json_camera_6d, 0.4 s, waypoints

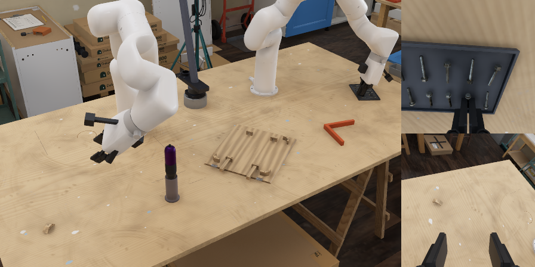R -273 39 1278, -71 43 56, 0 -79 61, 54. L 713 -191 2062, -25 83 50, 10 54 -84, 2. Camera 983, 0 -84 -54
{"right": {"position": [-0.273, 0.039, 1.278], "rotation": [-0.708, -0.428, -0.562, -0.005, -0.792, 0.610], "gripper": 0.054}, "left": {"position": [0.713, -0.191, 2.062], "rotation": [0.962, 0.165, 0.215, 0.096, 0.536, -0.839], "gripper": 0.002}}

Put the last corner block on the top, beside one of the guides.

{"right": {"position": [-0.358, 0.157, 1.310], "rotation": [-0.575, -0.692, -0.436, 0.212, -0.641, 0.738], "gripper": 0.054}, "left": {"position": [0.713, -0.190, 2.062], "rotation": [0.962, 0.167, 0.217, 0.095, 0.537, -0.838], "gripper": 0.000}}
